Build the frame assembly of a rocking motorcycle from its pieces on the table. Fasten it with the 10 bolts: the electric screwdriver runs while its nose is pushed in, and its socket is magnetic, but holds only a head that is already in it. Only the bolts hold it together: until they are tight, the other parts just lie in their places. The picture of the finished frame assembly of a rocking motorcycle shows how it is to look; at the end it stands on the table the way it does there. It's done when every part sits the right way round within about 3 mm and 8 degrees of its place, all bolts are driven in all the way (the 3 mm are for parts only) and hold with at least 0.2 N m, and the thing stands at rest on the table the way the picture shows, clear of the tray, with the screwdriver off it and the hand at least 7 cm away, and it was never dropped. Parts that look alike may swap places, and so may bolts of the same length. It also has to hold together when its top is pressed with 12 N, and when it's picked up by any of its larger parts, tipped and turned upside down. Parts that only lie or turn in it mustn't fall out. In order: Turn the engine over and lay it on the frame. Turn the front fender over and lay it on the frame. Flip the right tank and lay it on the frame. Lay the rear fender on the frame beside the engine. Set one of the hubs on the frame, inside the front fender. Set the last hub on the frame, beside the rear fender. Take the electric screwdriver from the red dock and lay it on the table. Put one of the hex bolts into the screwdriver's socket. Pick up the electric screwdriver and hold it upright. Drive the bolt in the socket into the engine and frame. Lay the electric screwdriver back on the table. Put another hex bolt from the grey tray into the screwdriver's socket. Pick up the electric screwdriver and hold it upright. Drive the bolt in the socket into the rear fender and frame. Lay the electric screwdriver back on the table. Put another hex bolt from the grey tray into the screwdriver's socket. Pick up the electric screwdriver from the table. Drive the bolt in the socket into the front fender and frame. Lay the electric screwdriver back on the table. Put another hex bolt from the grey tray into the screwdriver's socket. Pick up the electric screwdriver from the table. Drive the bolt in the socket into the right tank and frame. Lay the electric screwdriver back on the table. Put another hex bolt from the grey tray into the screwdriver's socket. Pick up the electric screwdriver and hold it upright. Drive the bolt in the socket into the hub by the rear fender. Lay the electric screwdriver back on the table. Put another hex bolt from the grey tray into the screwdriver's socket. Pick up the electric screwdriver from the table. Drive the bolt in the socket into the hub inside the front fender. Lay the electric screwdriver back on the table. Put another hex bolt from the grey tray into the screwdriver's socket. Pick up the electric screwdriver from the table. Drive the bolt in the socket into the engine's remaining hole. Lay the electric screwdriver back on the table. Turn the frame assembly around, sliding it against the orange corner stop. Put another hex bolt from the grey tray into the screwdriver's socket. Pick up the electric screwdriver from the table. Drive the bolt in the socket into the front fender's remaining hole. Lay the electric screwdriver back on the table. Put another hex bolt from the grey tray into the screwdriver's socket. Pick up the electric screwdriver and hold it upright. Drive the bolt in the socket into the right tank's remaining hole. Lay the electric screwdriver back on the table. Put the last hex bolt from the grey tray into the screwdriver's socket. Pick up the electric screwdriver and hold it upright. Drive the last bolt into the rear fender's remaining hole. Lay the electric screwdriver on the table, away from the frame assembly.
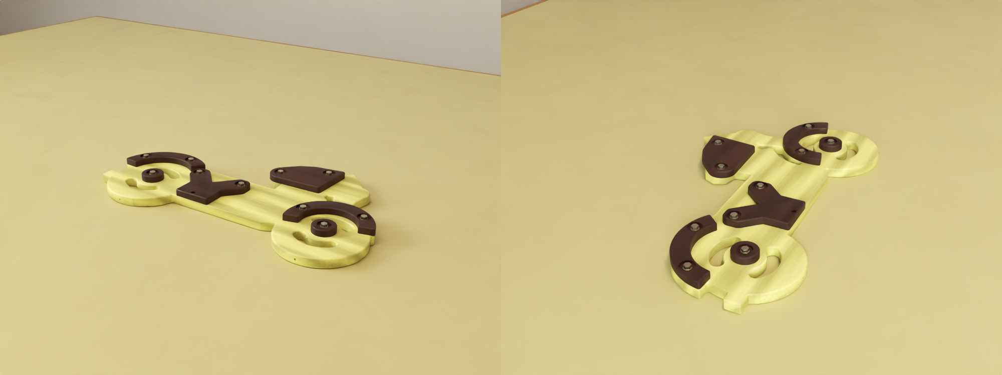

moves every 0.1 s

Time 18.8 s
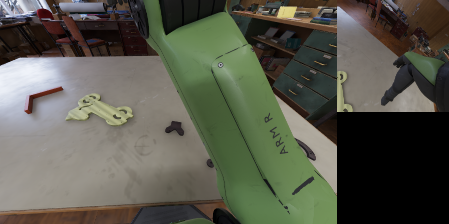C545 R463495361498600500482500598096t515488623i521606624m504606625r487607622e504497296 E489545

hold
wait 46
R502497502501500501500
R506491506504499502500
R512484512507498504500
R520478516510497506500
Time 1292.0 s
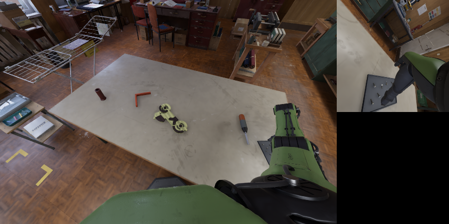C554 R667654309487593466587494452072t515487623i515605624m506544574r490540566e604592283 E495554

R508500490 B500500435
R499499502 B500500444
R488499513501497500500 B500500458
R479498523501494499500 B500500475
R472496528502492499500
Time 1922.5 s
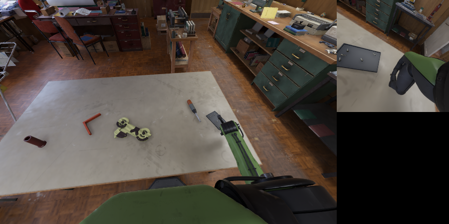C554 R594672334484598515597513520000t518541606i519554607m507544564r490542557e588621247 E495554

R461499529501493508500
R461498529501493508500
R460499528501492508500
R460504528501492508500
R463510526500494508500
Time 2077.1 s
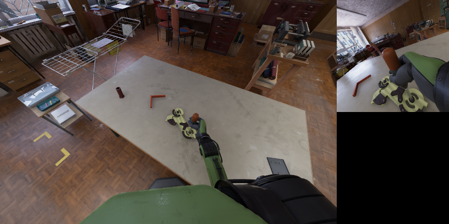C554 R536646341438549561567492574002t516547622i524564624m506562624r490544557e561629222 E495554

hold
hold
hold
hold
hold
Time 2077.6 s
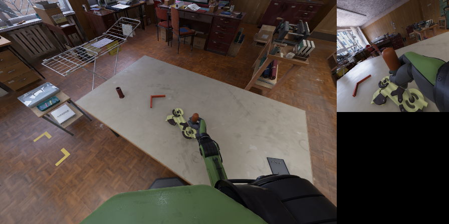C554 R536646341438549561567492574002t516547622i524564624m506562624r490544557e561629222 E495554

Rt496519490
hold
hold
hold
Rt496518491
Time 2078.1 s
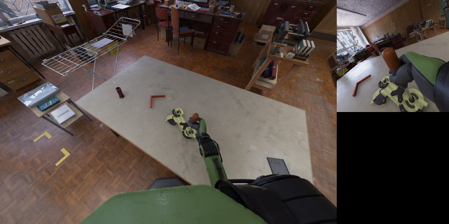C554 R536646341438549561567492574001t516547622i524564624m506562624r490544557e561629222 E495554

hold
hold
hold
hold
hold
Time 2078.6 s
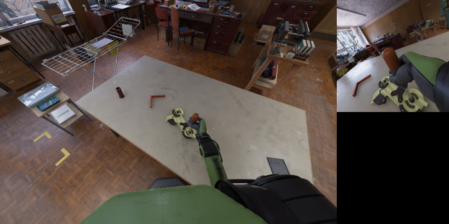C554 R536646341438549561567492574001t516547622i524564624m506562624r490544557e561629222 E495554

hold
Rt495518491
hold
hold
hold
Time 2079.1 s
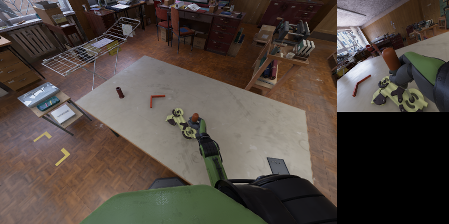C554 R536646341438549561567492574001t516547622i524564624m506562624r490544557e561629222 E495554

hold
hold
hold
hold
hold
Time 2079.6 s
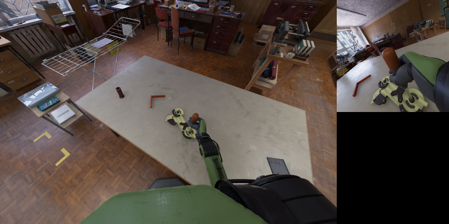C554 R536646341438549561567492574001t516547622i524564624m506562624r490544557e561629222 E495554

hold
hold
hold
hold
Ri499494498
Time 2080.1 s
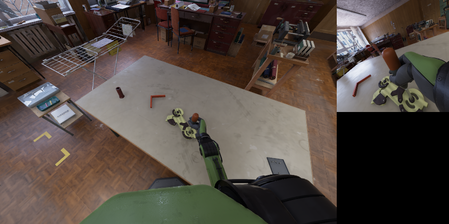C554 R536646341438549561567492574001t516547622i524564624m506562624r490544557e561629222 E495554

hold
hold
Ri499496499
hold
hold
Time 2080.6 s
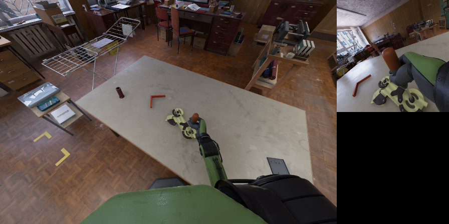C554 R536646341438549561567492574001t516547622i524563623m506562624r490544557e561629222 E495554

hold
hold
hold
hold
hold
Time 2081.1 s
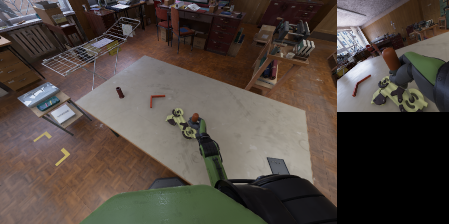C554 R536646341438549561567492574001t516547622i524563623m506562624r490544557e561629222 E495554

Rt494518491
hold
hold
hold
R500507499
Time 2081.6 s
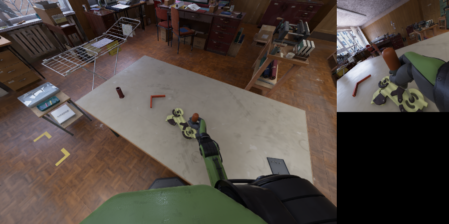C554 R536646341438549561567492574001t516547622i524563623m506562624r490544557e561629222 E495554

R500506500498501501500
R500505501
R500503501498501501500
R499503502497501500500
R498503504495501499500
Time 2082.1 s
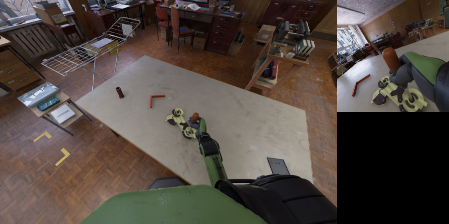C554 R536646341439551560567494574001t516547622i524563623m506562624r490544557e560630222 E495554

R496504505494501498500
R496504506494500498500
R496505507494500498500
R497505507494500497500
R496505507493500497500
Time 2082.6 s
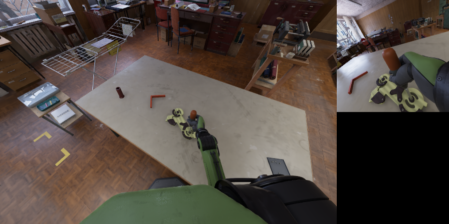C554 R535646344441558556568497574001t516547622i524563623m506562624r490544557e557631228 E495554

R496505507493500497500
R496505507494499497500
R496505507494499497500
R496506507493499498500
R496506507493499498500
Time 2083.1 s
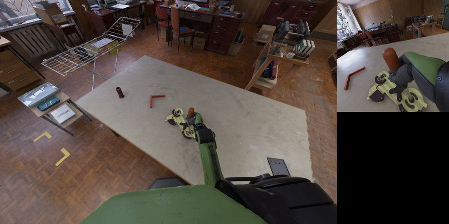C554 R533647348444568548566502575001t516547622i524563623m506562624r490544557e553633236 E495554

R496506506494499498500
R496506506494498497500i500496500
R496506506493498497500
R496506506493498498500
R496506505494498498500i499494499
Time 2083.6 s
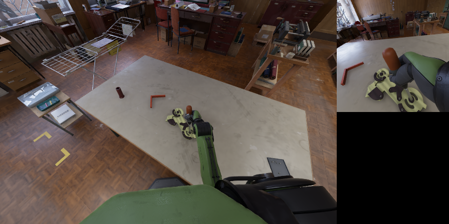C554 R531648351446574540565506576002t516547622i524565624m506562624r490544557e550633243 E495554

R496506505494498498500
R497506504494498498500
R497505504495499499500
R498500503497499499500
R499493502
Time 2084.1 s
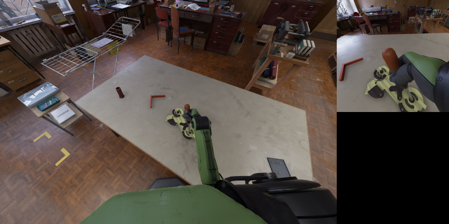C554 R530650353447579531563511577002t516546622i524564624m506562624r490544557e548633250 E495554

R498488502
R497483505
R497486505
R499493502500500500500t496519490
R500498500
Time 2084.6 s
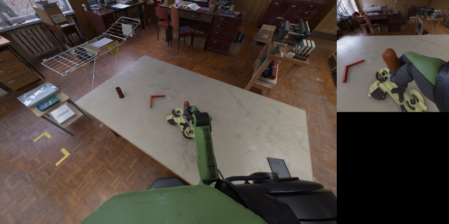C554 R528645355447579530562512577002t515546622i524564624m506562624r490544557e547632253 E495554

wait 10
Rt497519491
hold
hold
Rt497519490
hold
hold
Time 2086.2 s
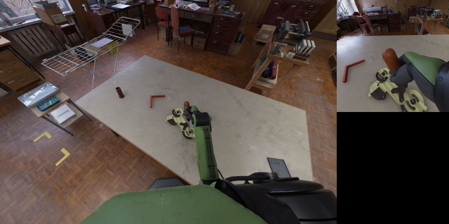C554 R528645355447579530562512577002t515546622i524563624m506562624r490544557e546632253 E495554

hold
hold
hold
hold
hold
hold
Rm499491496
hold
Rt498519491
hold
hold
hold
hold
hold
hold
hold
Rm500491495
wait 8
Rt499519491
hold
Rt499520490
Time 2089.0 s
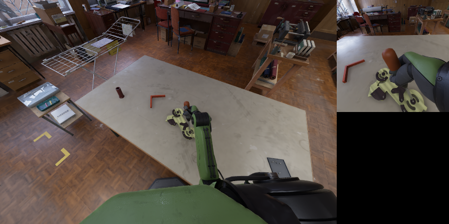C554 R528645355447579530562512577001t515546622i524563624m507562624r490544557e546632253 E495554

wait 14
Rt500519491
hold
Rt500519490i499495498
hold
hold
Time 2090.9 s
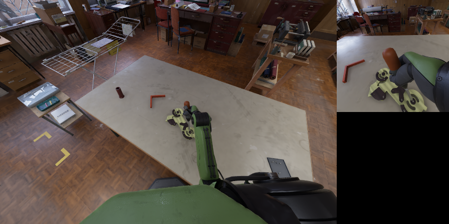C554 R528645355447579530562512577000t516547621i524563623m507562624r490544557e546632253 E495554

Rt498518491
hold
hold
hold
hold
hold
hold
hold
hold
hold
hold
hold
hold
Ri500496500
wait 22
R500496500
R500488500
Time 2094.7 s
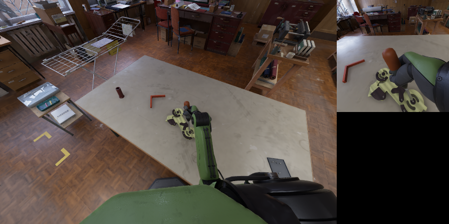C554 R528644355447579530562512577001t516547621i524564624m507562624r490544557e546632253 E495554

R500478500502500500500
R501469500506500500500i499494498
R501464500510500500500
R500461500513499500500
R500462500513499500500i499496499
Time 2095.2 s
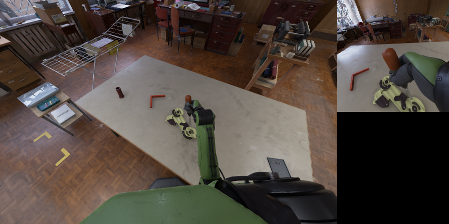C554 R528629356447574540562502578000t516547621i524562623m507562624r490544557e547632254 E495554

R500467500511500500500
R500475501509500501500
R499486501
hold
hold
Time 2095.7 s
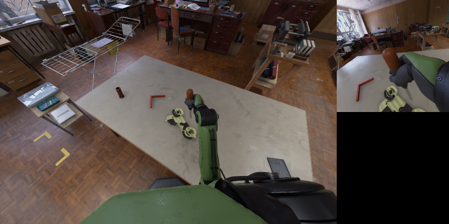C554 R528618356446568549562493578000t516547621i523563623m507562624r490544557e547632254 E495554

hold
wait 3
R501500499
R501505499m499491495e501508500
R500513499t497518491e500517501
R500521500e500524501
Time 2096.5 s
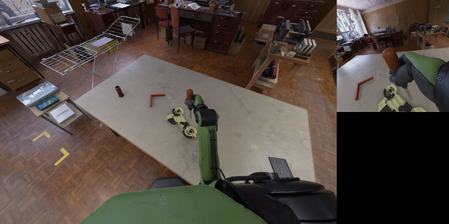C554 R528618356446568549562493578000t516547621i523563623m507562624r490544557e547631254 E495554

R500525500e500528501
R501529500e501531501
R500530499e500534501
R500528499e500535503
R500524499e500534505
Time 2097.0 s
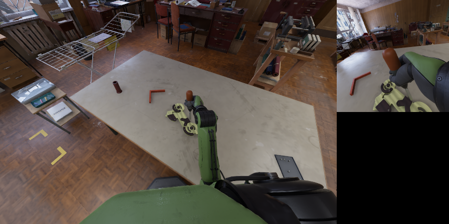C554 R528621356445568549562494578000t516547621i523563623m507562624r490544557e547632253 E495554

R501518500e501530506
R501509500e501522507
hold
hold
hold
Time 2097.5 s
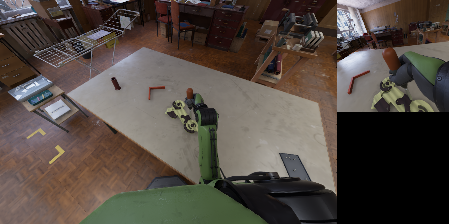C554 R528617356446568549562493578000t516547621i523563623m507562624r490544557e547632255 E495554

hold
Ri500497500
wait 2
R500499499i499495499
hold
R505496502500500498500
R513491507501502496500
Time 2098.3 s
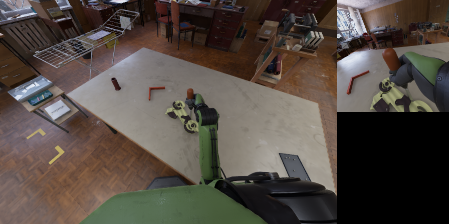C554 R530617357447569549562492578001t516547621i524564624m507562624r490544557e548632255 E495554

R524489512500503494500
R535491515497505492500
R543497514494507490500
R548502511492508489500
R550507506490509489500
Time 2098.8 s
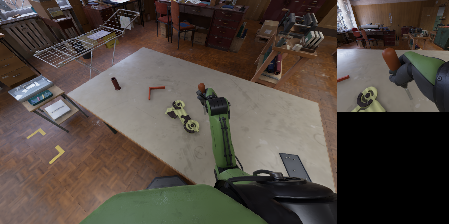C554 R550616364464580547569488572001t516547621i524564624m507562624r490544557e564627265 E495554

R551508503489510490500
R550509500488511491500
R548509498488512492500
R546510496487512493500
R544510494487512494500
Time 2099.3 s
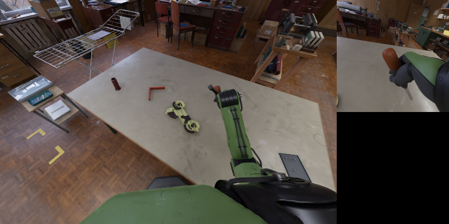C554 R575622363484593533580493559001t516547621i524564624m507562624r490544557e579620271 E495554

R542510492487513495500
R541510491487513496500
R539510490487513497500i500495499
R538510490487513497500
R537510489488514498500
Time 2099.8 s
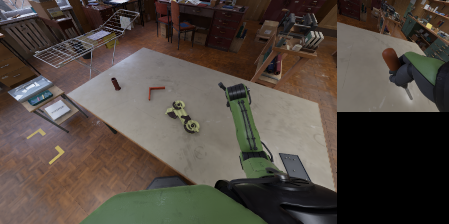C554 R595629359494599513592500540001t516547621i524563624m507562624r490544557e587614275 E495554

R536510488488514499500i499496499
R535510487488514499500
R535510486488514499500
R535510485488514499500
R536511483489514499500
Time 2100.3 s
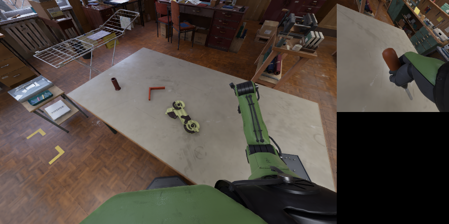C554 R612635353495600495598506517001t516547621i524563624m507562624r490544557e591608280 E495554

R537511481489515499500
R538510479490515499500
R539509477490515499500
R540509474491516498500
R540509472491515498500
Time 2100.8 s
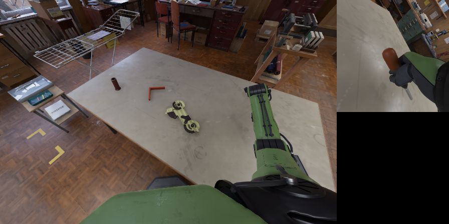C554 R632641342492597479599506488001t516547621i524563624m507562624r490544557e597602282 E495554

R540510470492514498500
R535515471494512498500
R527520475496509498500
R517522482
R508519491
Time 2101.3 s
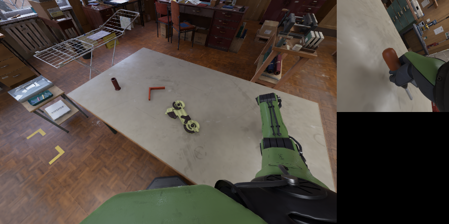C554 R649652329489595471595502469001t516547621i524563624m507562624r490544557e600598282 E495554

R502512497
R499505499
Ri500496499
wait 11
Rt498518491
hold
hold
hold
R500499500500501500500t499509496i500498500m499495498
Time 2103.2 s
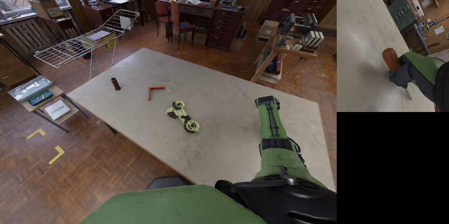C554 R649654328489595472595502470001t516547621i524563623m507562624r490544557e600599281 E495554

Rt499500500i500499500m500499500r500500501
R500499500500500500500t500499500i500501500m500501500r500500501
Rt500499500i500502500m500502500r500501500
Rm500501499r500500499
hold
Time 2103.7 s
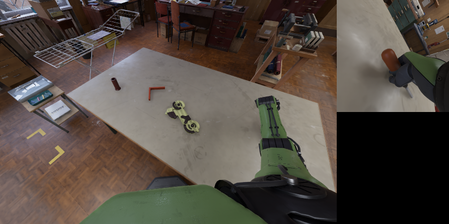C554 R649655328489595472595502469007t516543622i524566624m507565625r490544557e600599282 E495554

Rt500501499
hold
Rt499499499i500502500m500501499
hold
hold
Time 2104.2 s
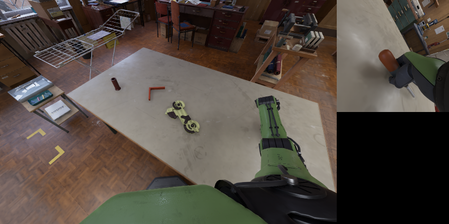C554 R649655328489595472595502469011t516542622i524567624m507568624r490544556e600599282 E495554

Rt499500500i500499500
Rt499488501i500503501m499502500r500498503
Rt499484501i499506501m499503500
Rt499482501i499507501m498503500r500497507
Rt499487501i500502501m499502500r500498506
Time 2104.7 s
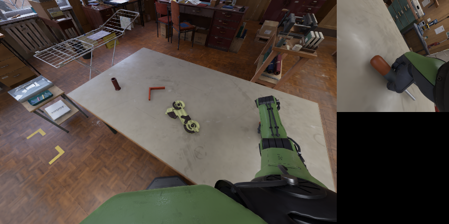C554 R649654328489595472595502469035t515523623i524574625m506572625r490541562e600599282 E495554

Rt499489500i500501500m499504500r500499505
Rt500497501i500498500m500502501
Rt501494501i500507500m500509501
Rm501506500r500500501
Rt501497500
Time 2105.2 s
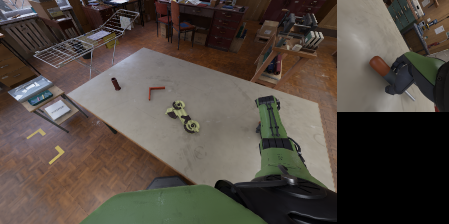C554 R649654328489595472595502469051t515513625i524579625m506580625r490540566e600599282 E495554

hold
R500496500
R500490500499500499500
R500482500499501499500
R500476499498501499500
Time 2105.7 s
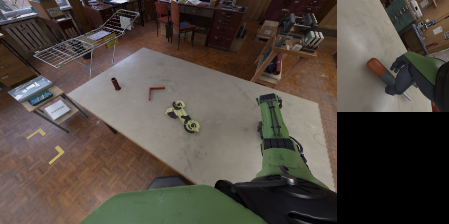C554 R649649328490595471595500469052t515513624i524580625m507580625r490540566e601598281 E495554

R500474500498502500500
R500476500498503501500
R500483500
hold
hold
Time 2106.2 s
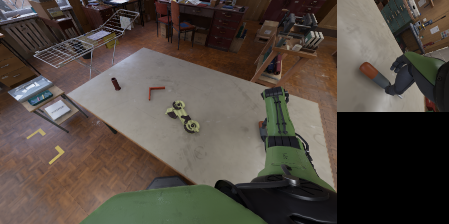C554 R649641328489594469594500466052t515513624i524580625m507580625r490540566e603595282 E495554

hold
hold
hold
hold
R500499500
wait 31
Rt500499500i500502500m500498500
Rt500492501i498510501m499485493
Rt500483501i495518501m498472477
Rt500481500i493518500m499469460
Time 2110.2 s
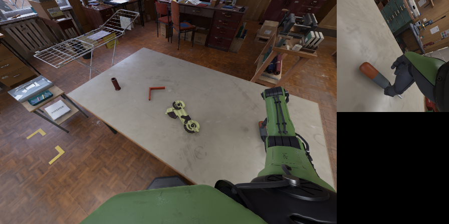C554 R649640328489594469594500466058t515505625i522591627m505564616r490540566e603595282 E495554

Rt500483498i494514497m501480460
Ri496507497m501492478
hold
Rm500499496
hold
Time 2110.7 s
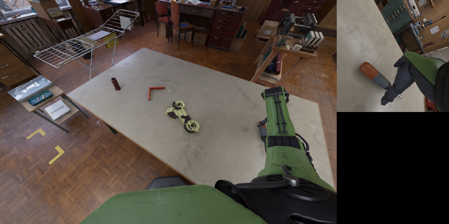C554 R649640328489594469594500466069t515488623i515601625m506544579r490540566e603595282 E495554

hold
hold
hold
R500500499 B500500498
R502500497500501499500 B500500491
R508500493499503499500 B500500480
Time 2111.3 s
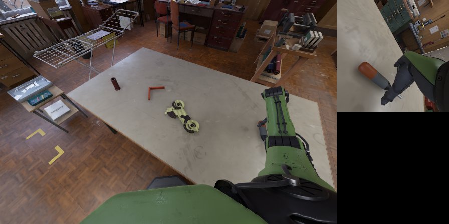C554 R650641328489594469594500466069t515488623i515601625m506543575r490540566e603595282 E495554

R515501487498504499500 B500500469
R519501484498505499500 B500500460
R520501483498505499500 B500500451
R519501483498505500500 B500500443
R517501483498505500500 B500500435
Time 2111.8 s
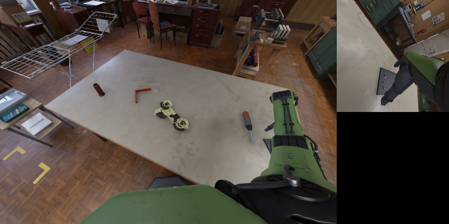C554 R659641320487593466591497458069t515488623i515601625m506543575r490540566e606592282 E495554

R516501484498505500500 B500500429
R515501485499504500500 B500500424
R513501488499503500500 B500500420
R510500490499503500500 B500500417
R507500492 B500500416
